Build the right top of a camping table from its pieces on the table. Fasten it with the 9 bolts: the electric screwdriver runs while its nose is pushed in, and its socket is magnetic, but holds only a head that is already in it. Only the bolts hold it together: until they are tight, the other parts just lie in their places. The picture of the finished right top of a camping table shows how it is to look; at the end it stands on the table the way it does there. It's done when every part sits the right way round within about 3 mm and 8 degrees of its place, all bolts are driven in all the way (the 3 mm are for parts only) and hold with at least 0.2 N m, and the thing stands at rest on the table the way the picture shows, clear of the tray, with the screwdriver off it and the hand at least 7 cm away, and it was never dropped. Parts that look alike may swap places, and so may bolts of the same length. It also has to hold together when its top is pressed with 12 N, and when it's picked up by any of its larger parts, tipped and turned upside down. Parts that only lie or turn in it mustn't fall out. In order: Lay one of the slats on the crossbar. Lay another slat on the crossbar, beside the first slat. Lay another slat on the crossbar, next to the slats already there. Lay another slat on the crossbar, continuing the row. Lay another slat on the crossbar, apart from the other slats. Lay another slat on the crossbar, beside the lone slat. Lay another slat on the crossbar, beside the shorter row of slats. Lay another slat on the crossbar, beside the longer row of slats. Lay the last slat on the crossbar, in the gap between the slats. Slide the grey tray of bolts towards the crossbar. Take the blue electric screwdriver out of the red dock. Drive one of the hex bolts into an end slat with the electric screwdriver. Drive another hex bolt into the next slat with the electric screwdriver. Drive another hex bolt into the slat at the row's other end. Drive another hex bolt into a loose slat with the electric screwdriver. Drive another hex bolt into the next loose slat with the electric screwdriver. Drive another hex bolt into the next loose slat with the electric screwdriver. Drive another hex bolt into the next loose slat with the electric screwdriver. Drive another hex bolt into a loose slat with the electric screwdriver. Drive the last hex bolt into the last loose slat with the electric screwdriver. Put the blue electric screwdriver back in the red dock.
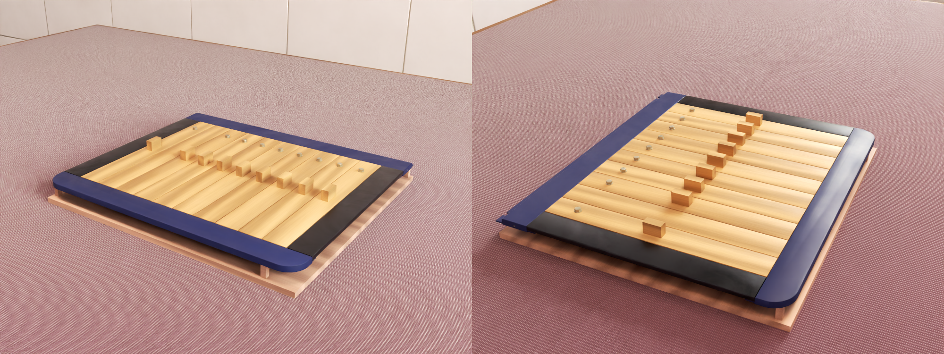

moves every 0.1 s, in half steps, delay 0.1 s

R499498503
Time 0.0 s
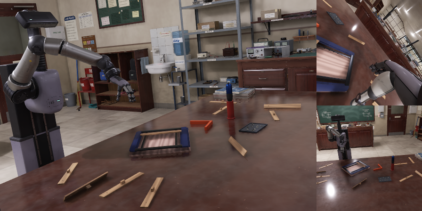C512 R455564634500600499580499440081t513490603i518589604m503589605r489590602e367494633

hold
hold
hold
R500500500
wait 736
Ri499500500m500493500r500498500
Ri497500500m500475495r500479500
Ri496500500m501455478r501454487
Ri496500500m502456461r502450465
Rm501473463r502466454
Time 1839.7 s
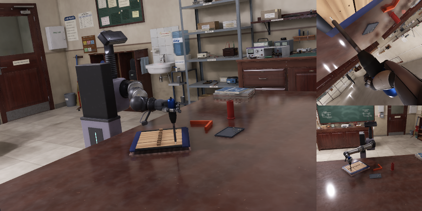C512 R511582614560509420579510560000t514544601i518548603m504534602r491539597e463574708

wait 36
Rr499501500
hold
hold
Rt505521487m500499500r500504503
hold
hold
hold
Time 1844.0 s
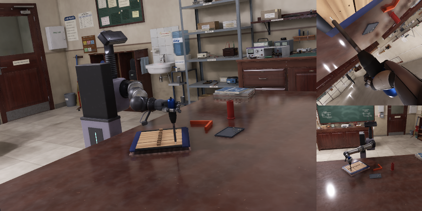C512 R511582614560509420579510560000t513544601i518548603m504534602r490542599e463574708

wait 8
R499494505
R499492505
R501490506
Re507498500
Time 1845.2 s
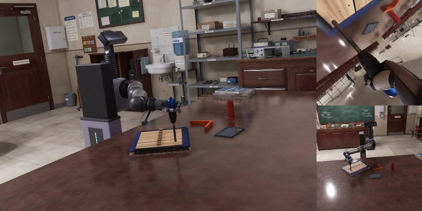C512 R511582614560509420579510560000t513544601i518548603m504534602r490543600e462574708

R501494506e513500502
hold
R499498505
R499500505
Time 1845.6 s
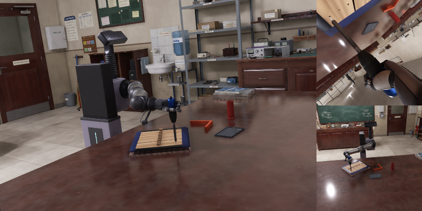C512 R512582614560509420579510560000t513544601i518548603m504534602r490543600e463574708

hold
R499500505
hold
R500500507e513502502
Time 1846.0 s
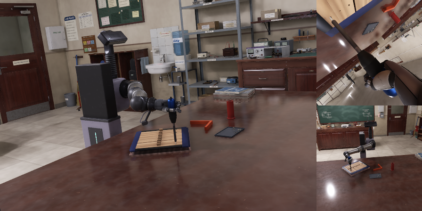C512 R511582614560509420579510560000t513544601i518548603m504534602r490543600e462574708

hold
R500500507
R500496504
hold
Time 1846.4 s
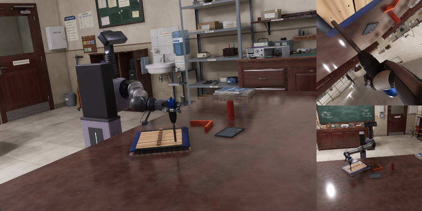C512 R511582614560509420579510560000t513544601i518548603m504534602r490543600e464574708

hold
hold
R499496505r500499500
hold
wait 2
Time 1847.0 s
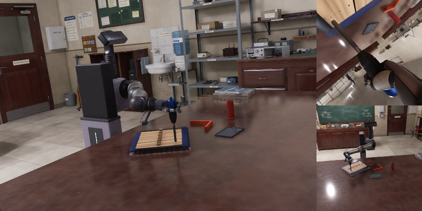C512 R512582614560509420579510560000t513544601i518548603m504534602r490543600e463574708

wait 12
Rt505521488
hold
hold
hold
Rm500500501r500498499
hold
hold
hold
hold
hold
Rr500499500
Rt505521488
hold
Rr500498499
Rm500501501
hold
Ri498481490
hold
hold
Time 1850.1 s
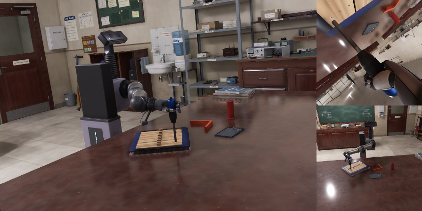C512 R512582614560509420579510560000t513544601i519547602m504534602r490539598e463574708

Ri497483491m500500501
hold
Rt504520488r501499500
hold
hold
Rr500499499
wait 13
Rr500499499
hold
R499494505i497482490
R500492504e507498500
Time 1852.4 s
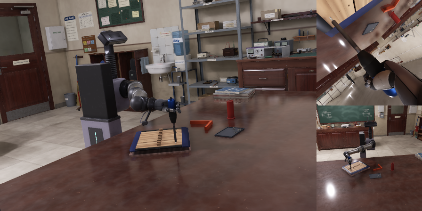C512 R512582614560509420579510560000t514544601i519547602m504534602r491538597e463574708

R500490507
hold
R500494507
hold
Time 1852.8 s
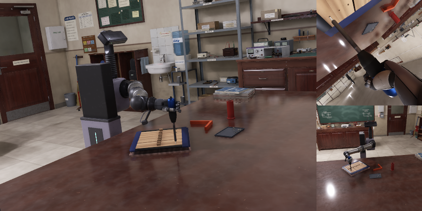C512 R512582614560509420579510560000t513544601i519547602m504534602r491538597e464574708

R500498504
Re507504500
R500500507e513504502
hold
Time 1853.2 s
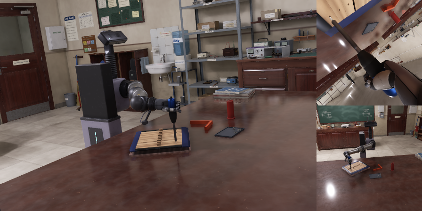C512 R512582614560509420579510560000t513544601i519547602m504534602r491538597e463574708

R500500507
hold
hold
R499498505
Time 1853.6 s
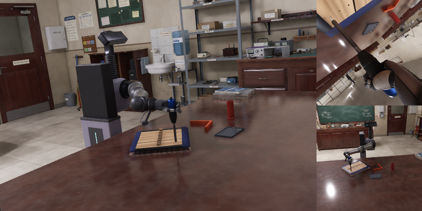C512 R512582614560509420579510560000t513544601i519547602m504534602r491538597e465574708

R499500505
hold
R499500505
Re510500501
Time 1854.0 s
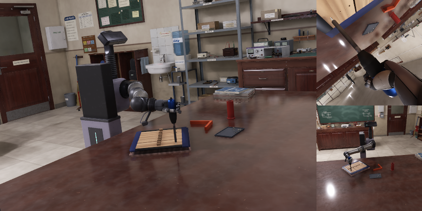C512 R512583614560509420579510560000t513544601i519547602m504534602r491538597e464575708

Ri497481490
R500498507
R500500507
R500500507
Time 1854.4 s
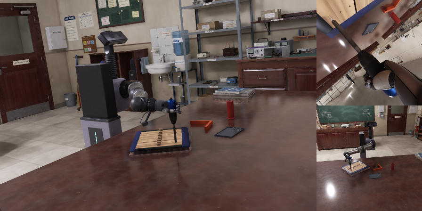C512 R512583614560509420579510560000t513544601i519547602m504534602r491538597e464575708

R500500507
R500500507
hold
hold
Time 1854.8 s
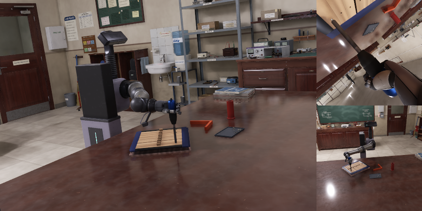C512 R512584614560509420579510560000t513544601i519547602m504534602r491538597e466575708

hold
hold
hold
hold
Ri497481489
hold
Rr500499499
hold
Rt505520488
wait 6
Rr500500501
R499500505
R499502505
R499504505r500498499
R500504504
